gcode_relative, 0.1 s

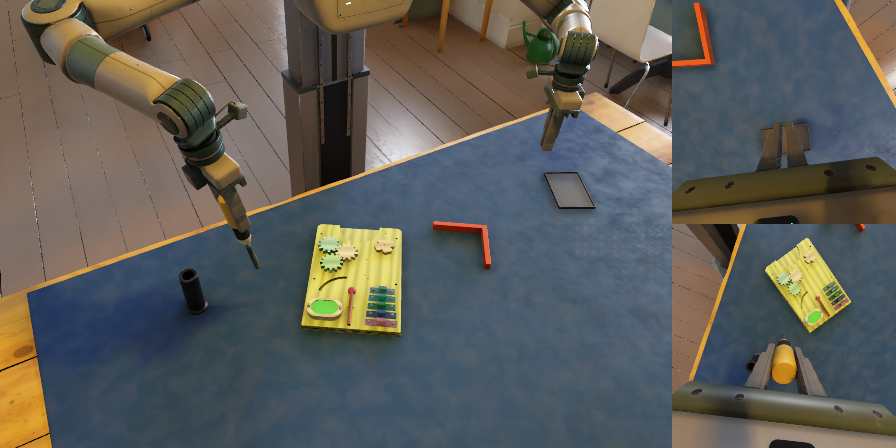R 462 -487 1035, -3 19 -98, 98 20 1, 34. L 445 341 909, 0 0 -100, -87 50 0, 8. Base. Camera 1206 -673 1736, -64 34 -69, 47 88 0

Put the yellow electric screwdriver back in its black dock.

T1 G91 G1 X-10.0 Y-15.9 Z5.3 A-1.4 B-0.8 C3.5 S0.3
T2 G91 G1 X0.0 Y0.0 Z0.0 A0.0 B0.0 C0.0 S9.2
